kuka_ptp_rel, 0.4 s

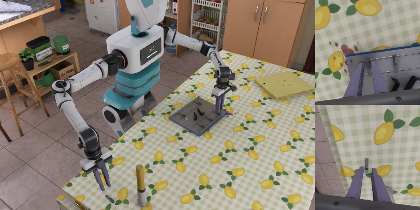R joints 78 97 -90 79 -84 63 -5, 369 -677 73, 25 -5 -97, 25 97 1, 21. L joints 73 24 -76 76 73 -93 41, 539 133 48, 0 1 -100, -16 -99 -1, 21. Torso joints 315. Base. Camera 1045 -1211 1153, -46 65 -61, 82 57 -2

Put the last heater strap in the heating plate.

R: PTP_REL {A1 -3.03, A2 -4.51, A3 -4.35, A4 -6.15, A5 6.58, A6 -10.56, A7 -10.00}
R: GRIP(19.8)
L: PTP_REL {A1 -0.03, A2 11.60, A3 3.26, A4 17.22, A5 3.25, A6 -4.92, A7 4.94}
